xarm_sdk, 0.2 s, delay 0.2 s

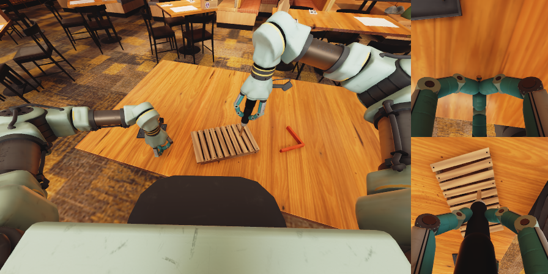R 470 -148 241, -1 -1 -100, -87 50 0, 22, tips 0 -20 146, 14 8 146, -19 11 146. L 436 219 21, 0 0 -100, 44 -90 0, 0, tips 0 7 132, 7 -5 132, -7 -4 132. Base. Camera 100 2 602, 58 1 -81, 2 -100 0
right.set_servo_cartesian([470.3, -147.8, 241.1, 179.8, -0.5, -120.1])
right.set_gripper_position(135)
right.move_thumb(0.0, -19.6, 146.3)
right.move_index(14.1, 8.4, 146.1)
right.move_middle(-18.5, 11.3, 146.1)
left.set_servo_cartesian([436.0, 218.6, 21.3, -180.0, 0.0, 26.2])
left.set_gripper_position(0)
left.move_thumb(0.0, 7.4, 132.2)
left.move_index(6.9, -4.5, 132.2)
left.move_middle(-7.2, -4.2, 132.2)
base.move(0.0, 0.0, 0.0)

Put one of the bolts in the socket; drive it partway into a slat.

right.set_servo_cartesian([469.8, -147.9, 242.4, 179.9, -0.5, -120.1])
right.set_gripper_position(45)
right.move_thumb(0.0, 0.5, 135.3)
right.move_index(-9.7, -5.7, 129.0)
right.move_middle(7.5, -4.6, 128.1)
left.set_servo_cartesian([434.9, 218.8, 34.1, -179.9, 0.1, 26.2])
left.move_thumb(0.0, 4.3, 130.2)
left.move_index(3.1, -1.6, 129.4)
left.move_middle(-3.1, -1.5, 129.4)
base.move(0.0, 0.2, 0.0)
